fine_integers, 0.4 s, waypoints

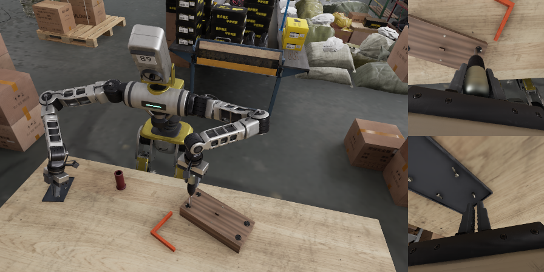R 454 -367 39, 32 -11 -94, 35 94 0, 7. L 387 253 236, 0 0 -100, -29 -96 0, 36. Base. Camera 1074 384 1077, -75 -11 -65, -20 98 7
45385,-36728,3932,4974,27572,-806,710,38677,25299,23573,31047,-4586,-13,3564,0,0,0

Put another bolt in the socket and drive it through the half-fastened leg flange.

45369,-36735,3937,4972,27571,-802,855,38596,25312,23073,31045,-4589,-10,2563,-3,0,-2
